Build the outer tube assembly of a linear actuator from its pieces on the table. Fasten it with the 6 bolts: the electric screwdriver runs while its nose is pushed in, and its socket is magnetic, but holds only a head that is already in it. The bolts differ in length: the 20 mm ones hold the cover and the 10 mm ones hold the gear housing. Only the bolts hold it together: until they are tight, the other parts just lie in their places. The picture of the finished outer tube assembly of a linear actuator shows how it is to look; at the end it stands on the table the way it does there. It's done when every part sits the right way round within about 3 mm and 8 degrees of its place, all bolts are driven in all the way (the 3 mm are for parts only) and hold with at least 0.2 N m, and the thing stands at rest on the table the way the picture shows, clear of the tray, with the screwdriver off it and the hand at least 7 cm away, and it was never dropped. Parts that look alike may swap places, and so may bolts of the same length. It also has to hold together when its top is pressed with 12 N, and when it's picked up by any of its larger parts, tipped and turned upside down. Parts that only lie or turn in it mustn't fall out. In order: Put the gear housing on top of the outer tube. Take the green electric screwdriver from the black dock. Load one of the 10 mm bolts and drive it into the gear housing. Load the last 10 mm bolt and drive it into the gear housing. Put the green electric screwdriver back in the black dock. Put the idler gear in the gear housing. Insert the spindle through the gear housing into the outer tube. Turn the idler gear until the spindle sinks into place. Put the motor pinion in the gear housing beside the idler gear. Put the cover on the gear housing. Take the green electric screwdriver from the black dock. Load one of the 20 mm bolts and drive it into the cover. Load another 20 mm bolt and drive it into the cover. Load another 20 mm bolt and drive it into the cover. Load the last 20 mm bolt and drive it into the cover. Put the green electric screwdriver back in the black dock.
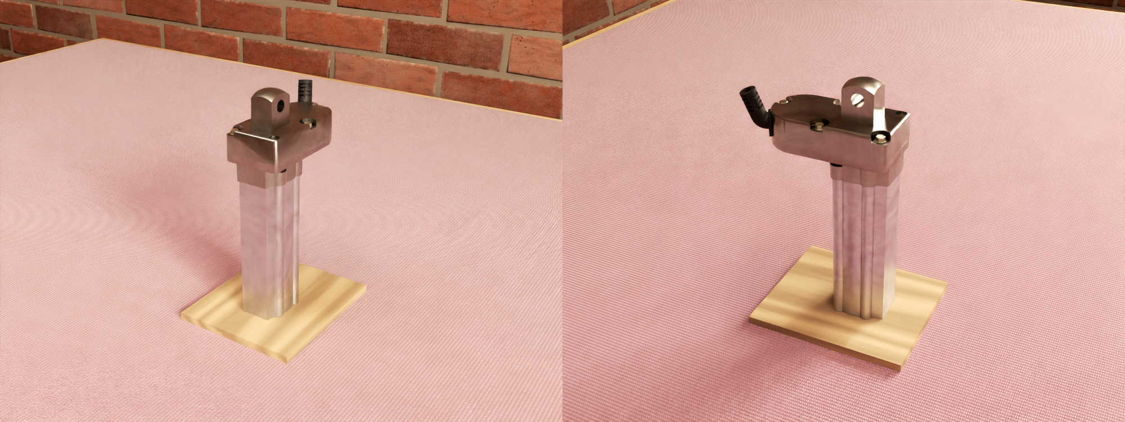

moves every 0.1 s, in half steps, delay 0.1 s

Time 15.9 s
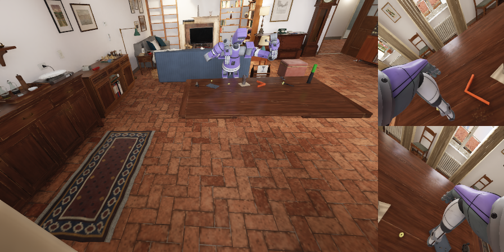C536 R607632739500600500492500400096t515488623i521606624m504606625r487607622e556627795 L736625742500600500508501600096t515512623i521394624m504394625r487393622e766637800

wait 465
R500494500 L500494500
R500482500e495472507 L501482502e498484501
R501466502e493450512 L501466502e499468503
R499450503e494438514 L501452502e498454505
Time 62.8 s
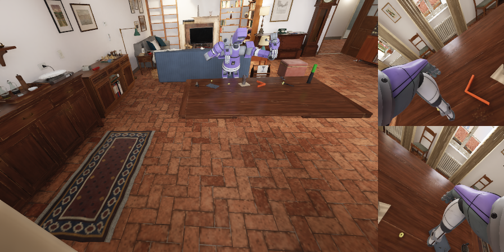C536 R607629739500600499492499400096t515488623i521606624m504606625r487607622e556625795 L736623742500600499508501600096t515512623i521394624m504394625r487393622e766635799

R501442502e497434513 L500444500498500501500e497444504
R500436500498500501500e497428513 L500438500e496438504
R500440500e498430514 L500438500e496438504
R499440498e500432513 L500440500e494440505
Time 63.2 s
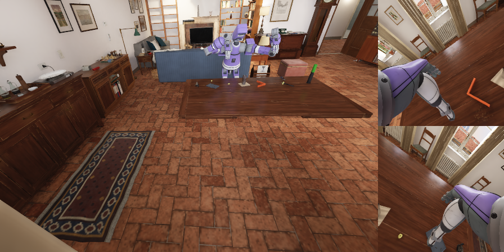C536 R608617739500600499492499400096t515488623i521606624m504606625r487607622e555611798 L736610742499600499508501600096t515512623i521394624m504394625r487393622e766624800

R499450498e501442511 L497450499e494448505
R500464500e500456509 L499464498e492462506
R499482498502500499500 L499482498502500499500
R499498498 L499498498
